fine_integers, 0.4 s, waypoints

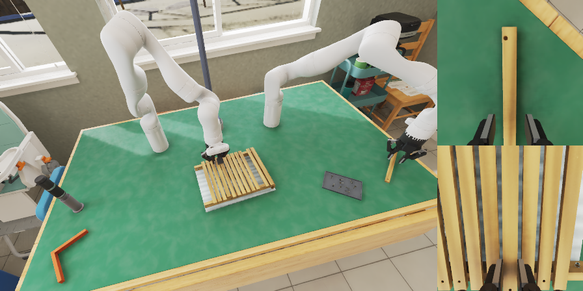R 314 -48 79, -6 -1 -100, 7 -100 0, 15. L 498 733 43, -1 0 -100, 77 64 -1, 33. Camera 908 -96 795, -69 8 -72, 21 97 -10
31359,-4768,7886,31352,1094,-930,1450,49814,73332,4283,-13289,-28414,77,3255

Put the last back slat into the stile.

31360,-4773,7286,31400,1118,-704,0,50130,72850,2683,-13185,-28482,65,3254
